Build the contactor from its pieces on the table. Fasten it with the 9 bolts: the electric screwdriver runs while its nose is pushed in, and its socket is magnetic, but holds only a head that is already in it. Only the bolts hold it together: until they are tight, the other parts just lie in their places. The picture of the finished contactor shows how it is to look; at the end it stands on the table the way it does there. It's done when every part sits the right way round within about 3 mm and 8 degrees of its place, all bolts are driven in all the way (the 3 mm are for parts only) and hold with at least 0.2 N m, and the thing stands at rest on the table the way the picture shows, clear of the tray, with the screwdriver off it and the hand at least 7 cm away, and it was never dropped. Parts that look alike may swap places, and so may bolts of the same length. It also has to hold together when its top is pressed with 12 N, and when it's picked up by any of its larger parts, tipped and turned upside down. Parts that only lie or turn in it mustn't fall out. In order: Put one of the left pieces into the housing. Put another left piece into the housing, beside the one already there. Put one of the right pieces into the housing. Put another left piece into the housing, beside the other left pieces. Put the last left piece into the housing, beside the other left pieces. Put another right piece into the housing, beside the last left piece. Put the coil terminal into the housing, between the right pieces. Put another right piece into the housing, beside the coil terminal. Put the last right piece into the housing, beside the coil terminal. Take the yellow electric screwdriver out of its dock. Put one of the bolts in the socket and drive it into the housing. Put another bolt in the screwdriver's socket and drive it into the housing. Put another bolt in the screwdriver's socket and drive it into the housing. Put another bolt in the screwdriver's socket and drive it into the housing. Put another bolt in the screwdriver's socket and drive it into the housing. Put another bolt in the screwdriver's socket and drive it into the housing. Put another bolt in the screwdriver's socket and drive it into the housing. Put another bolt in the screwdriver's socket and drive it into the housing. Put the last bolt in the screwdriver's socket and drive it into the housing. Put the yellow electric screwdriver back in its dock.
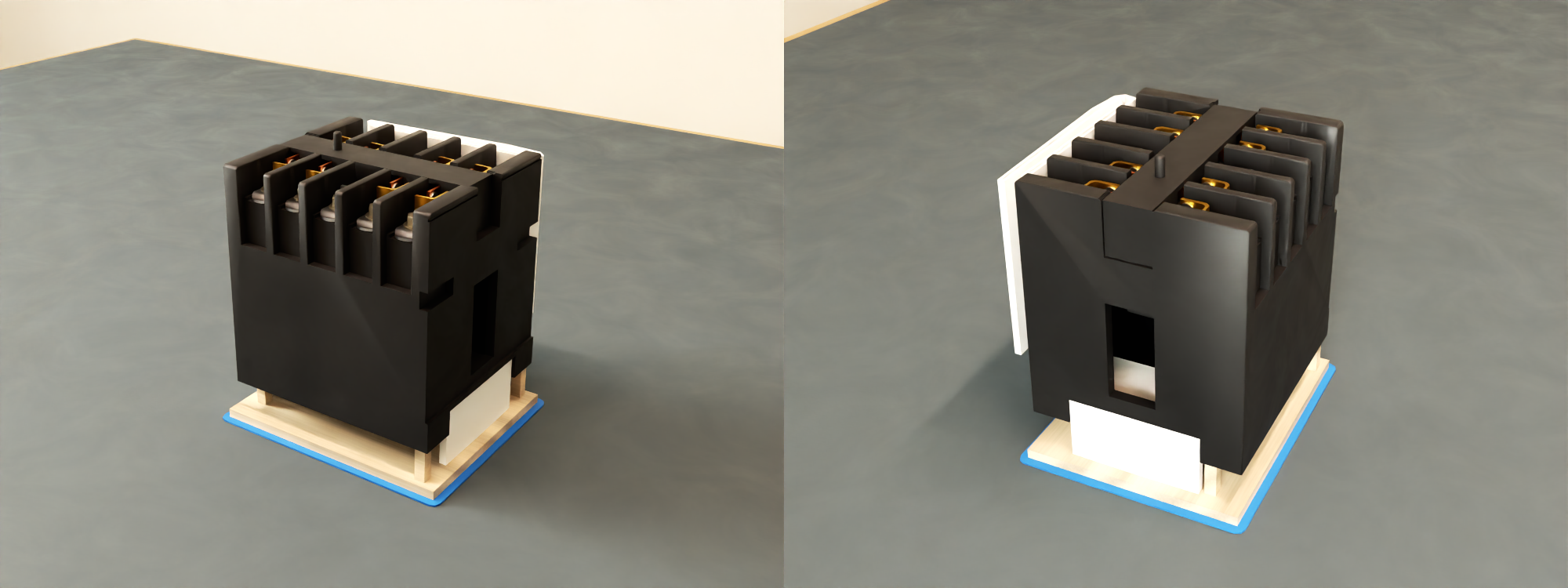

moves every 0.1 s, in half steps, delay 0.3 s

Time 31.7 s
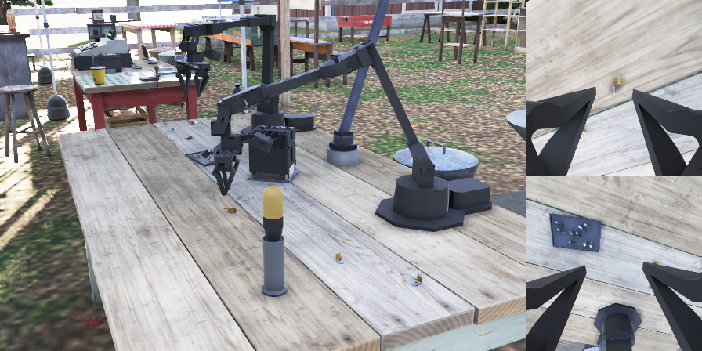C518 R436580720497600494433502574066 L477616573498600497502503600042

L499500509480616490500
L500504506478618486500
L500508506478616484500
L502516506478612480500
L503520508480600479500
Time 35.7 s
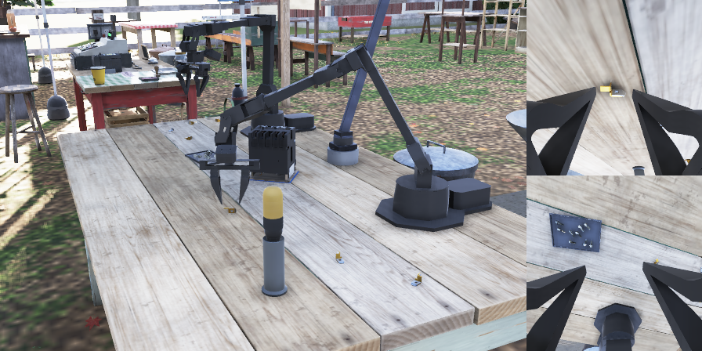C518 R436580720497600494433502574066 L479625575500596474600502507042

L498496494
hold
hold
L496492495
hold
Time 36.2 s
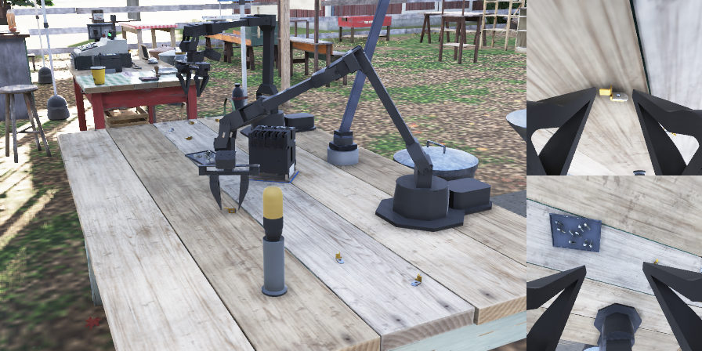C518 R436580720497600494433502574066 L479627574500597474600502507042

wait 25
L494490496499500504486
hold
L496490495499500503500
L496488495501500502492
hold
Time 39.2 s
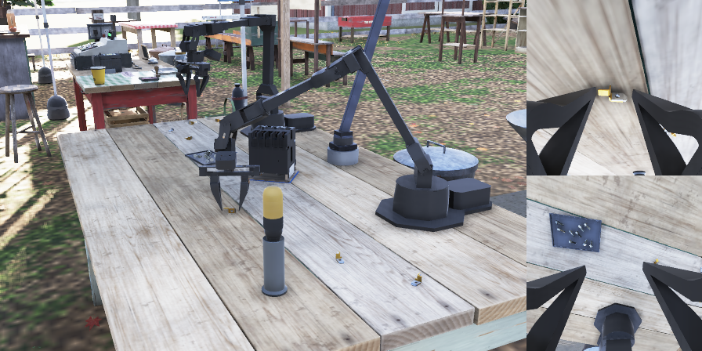C518 R436580720497600494433502574066 L479628574500596474600502507034

hold
L497488497501500502504
hold
hold
hold
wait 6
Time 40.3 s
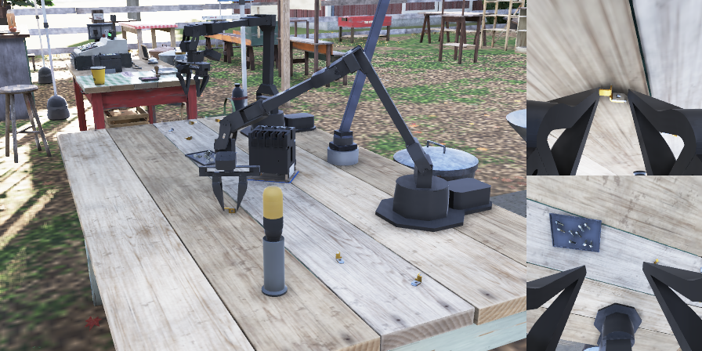C518 R436580720497600494433502574066 L479628574500596474600502507032

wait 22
L492478496499500504500
L487460498501500508500
L484438501506502506500
L485418511517506501500
L486410526537514492500
L493426547560524478500
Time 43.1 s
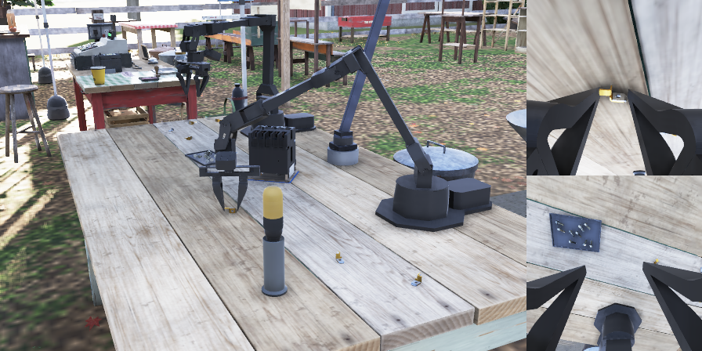C518 R436580720497600494433502574066 L479627574501597474600500506032

L496448563580536467500
L498472575595544464500
L498494577603550467500
L496506569607548474500
L493508555598542484500
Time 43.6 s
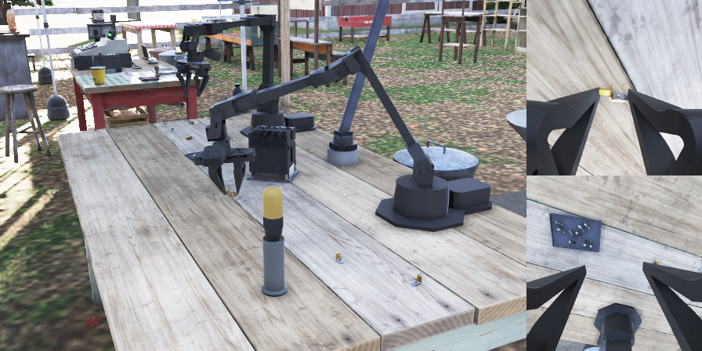C518 R436580720497600494433502574066 L480619583519598509597483483032

L492508539579530490500
L491500524556520496500
hold
hold
L491480503508500506500
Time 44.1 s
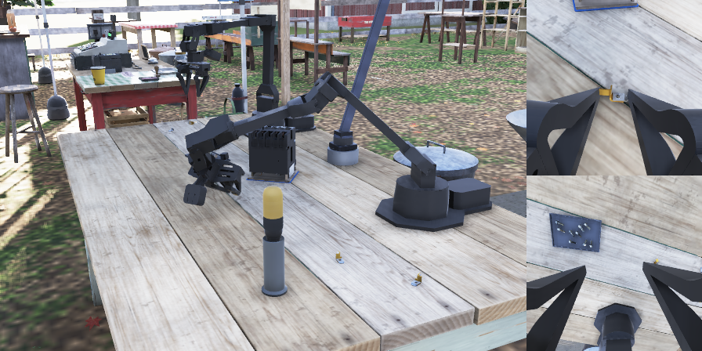C518 R436580720497600494433502574066 L481624593541573554585490449032

hold
L489482499
hold
L491484499502500506500
hold
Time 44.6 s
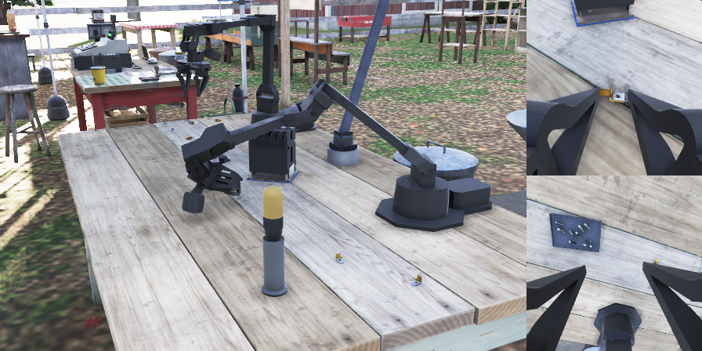C518 R436580720497600494433502574066 L481624594543569558584492447032

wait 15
L492486501
L492492503
L495500504501502504500
L496506506
L498508507501502502508
hold
L496496508501502504514
L496492506501502504510
hold
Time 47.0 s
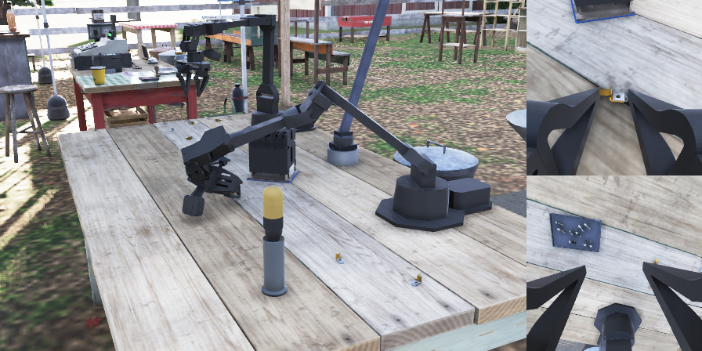C518 R436580721497600494433502574066 L481627594543569558584492447032

hold
hold
hold
hold
L495488504501500504505
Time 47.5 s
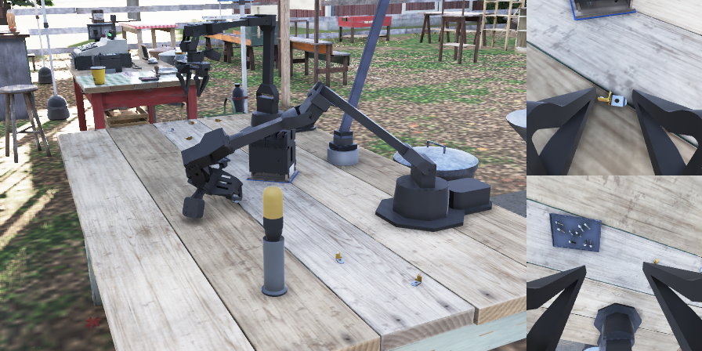C518 R436580721497600494433502574066 L481628594543569558584492447042

hold
hold
L495486504501500504497
hold
hold
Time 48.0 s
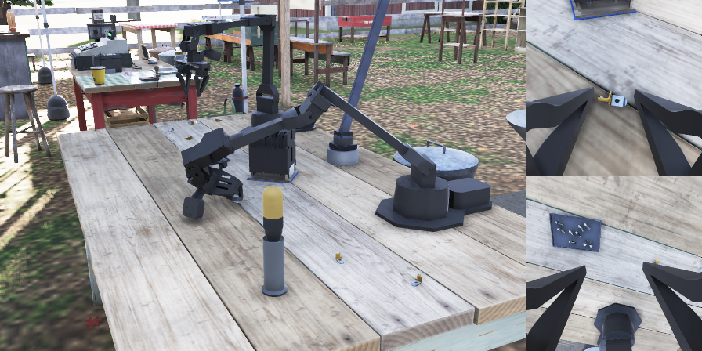C518 R436580721497600494433502574066 L481628594543569558584492447047

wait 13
L495482504
L489464498501500508500
L482442491499498509497
L478422491490492508507
L473406490477484506490
L475402496458468501493
L480410504439454495491
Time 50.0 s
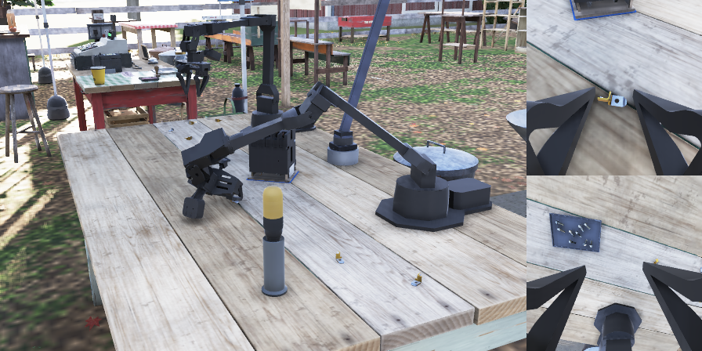C518 R436580721497600494433502574066 L481627594544569558584491447041

L484422514426438493500
L487436519418430494485
L489452516417422496500
L489462510418416502494
L485470507423412509500
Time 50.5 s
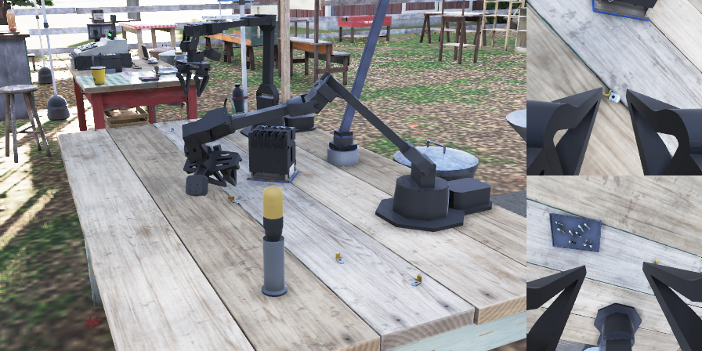C518 R436580721497600494433502574066 L478617593536583542593469481022

L482476504425410515500
L483490506430412519500
L485506507436418522500
L489510506448434522500
L491506505462454519500
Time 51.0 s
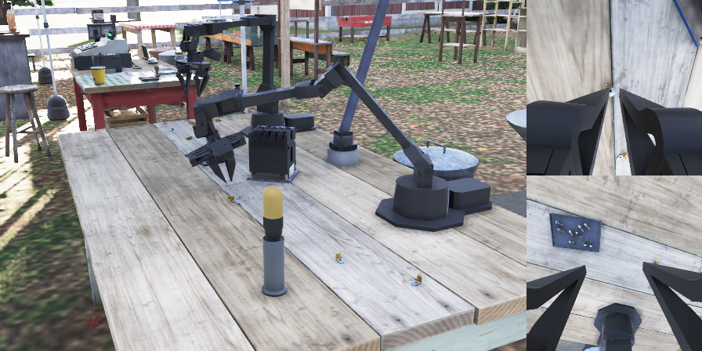C518 R436580721497600494433502574066 L476617594524597508580475554012

L492500501477474514500
hold
hold
L498492501499498503500
hold
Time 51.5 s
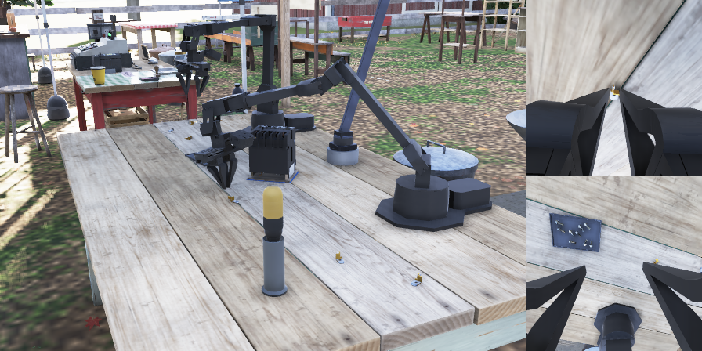C518 R436580721497600494433502574066 L475621595515598486554503584012

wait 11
R498484501
hold
hold
hold
hold
hold
hold
hold
hold
L497486503501500504500
L495478504502504506500
L495476504504508507500
L497480503504512507500
L499488503504512507500
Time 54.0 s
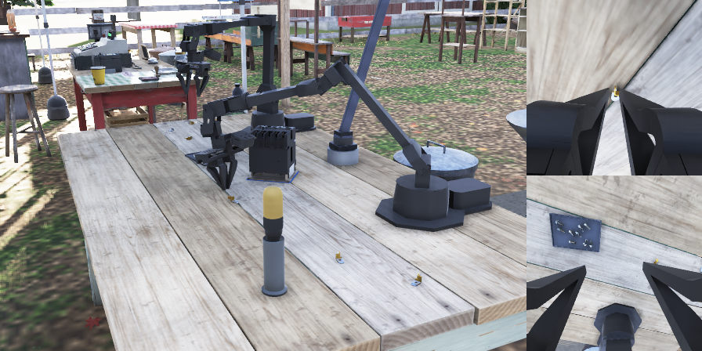C518 R436580721496600494433502574066 L475621595515598485553504584012

L500500500504510505500
L500504500501506504500
L500502500
L499498498
L497494499501500502500
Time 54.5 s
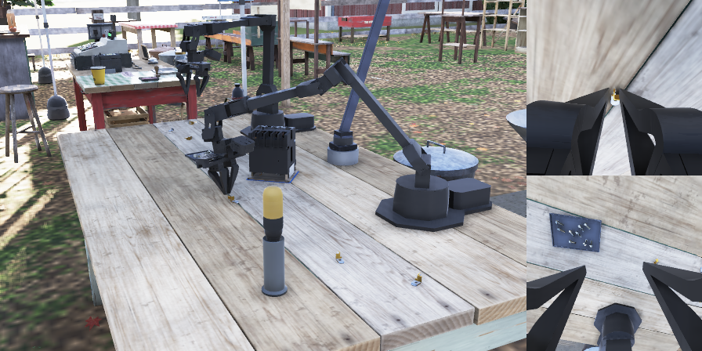C518 R436580721496600494433502574066 L476625595515598486559503581012

hold
hold
hold
L494486500
hold
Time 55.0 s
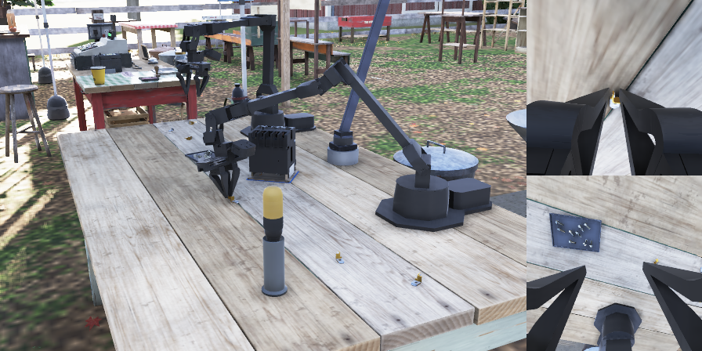C518 R436580721496600494433502574066 L476627595516598485559503581012

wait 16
L491474503502500506500
L485460505503500508500
L481448506504502511500
L477438508
L481452506504500511500
L488470502501500508500
L491486499500498506500
L493494498
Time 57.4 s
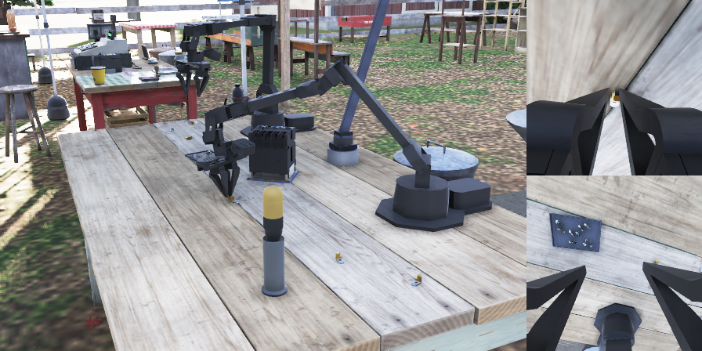C518 R436580721496600494433502574066 L476625595516598485559503581012

L495496497
hold
hold
L496490499
hold
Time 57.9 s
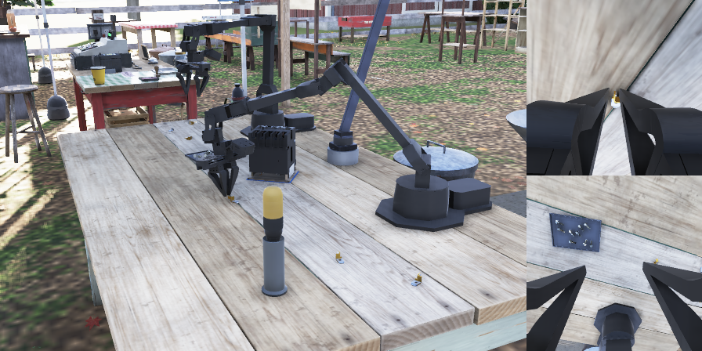C518 R436580721496600494433502574066 L475626595514598485559503581012

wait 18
L496488499501498502488
hold
hold
hold
hold
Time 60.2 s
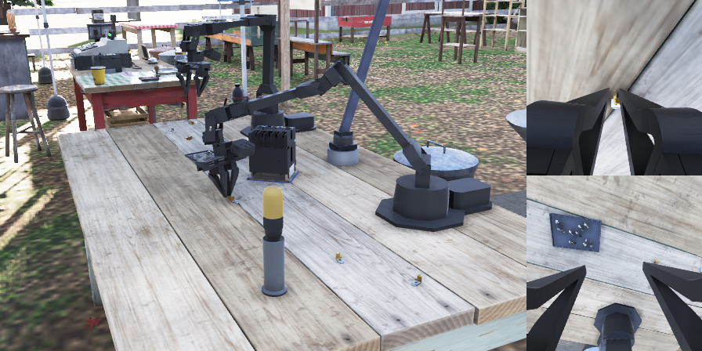C518 R436580721496600494433502574066 L476626595515598485559503581003

hold
hold
hold
hold
hold
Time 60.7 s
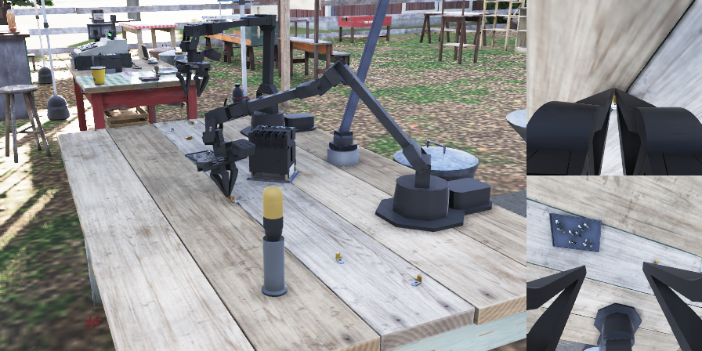C518 R436580721496600494433502574066 L476626595515598485559503581002

hold
hold
hold
hold
hold
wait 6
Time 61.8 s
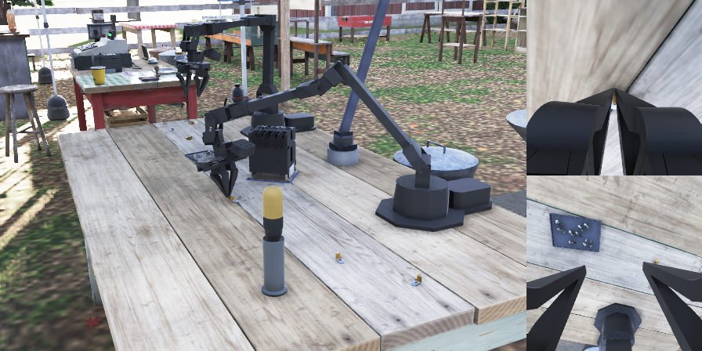C518 R436580721496600494433502574066 L476626595515598485559503581002

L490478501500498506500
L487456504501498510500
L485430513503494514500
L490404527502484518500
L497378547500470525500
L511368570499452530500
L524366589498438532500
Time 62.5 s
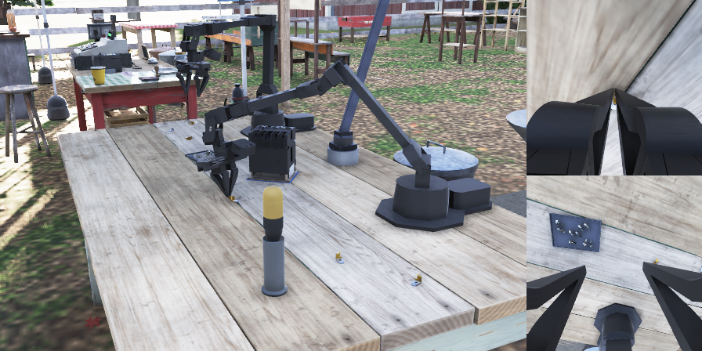C518 R436580721496600494433502574066 L476624595515598485556504583002

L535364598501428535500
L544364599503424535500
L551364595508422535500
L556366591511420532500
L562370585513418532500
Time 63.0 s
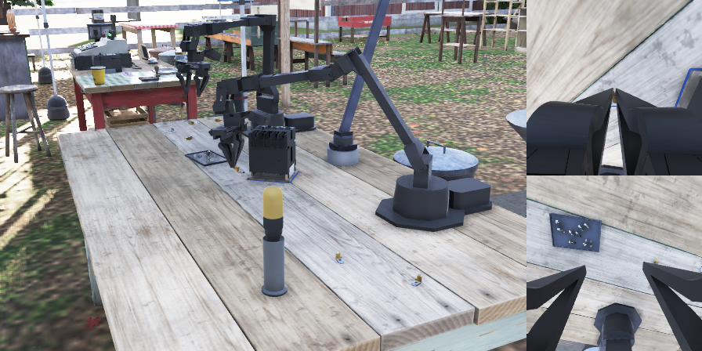C518 R436580721496600494433502574066 L481605610504599487514512598003

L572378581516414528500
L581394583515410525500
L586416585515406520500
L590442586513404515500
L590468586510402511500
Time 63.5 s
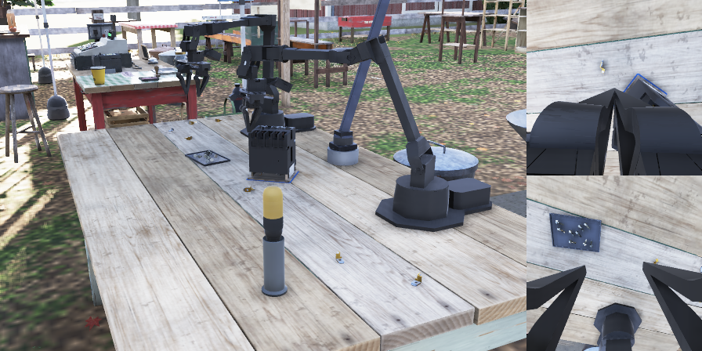C518 R436580721496600494433502574066 L492586627493599492453504588000

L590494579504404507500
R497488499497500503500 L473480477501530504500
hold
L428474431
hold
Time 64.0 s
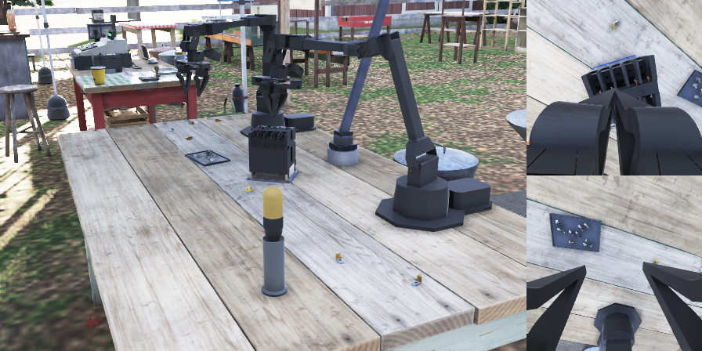C518 R436580721496600494433502574066 L508583643493599491413498550000

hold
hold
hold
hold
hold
